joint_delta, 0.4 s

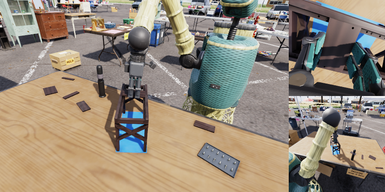R joints 161 22 8 108 -32 -57 80, 683 -327 205, 3 -6 -100, 88 48 0, 54. Torso joints 429. Base. Camera 1220 -12 564, -76 -37 -53, -46 88 5

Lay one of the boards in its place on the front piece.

R495512504492512488491490
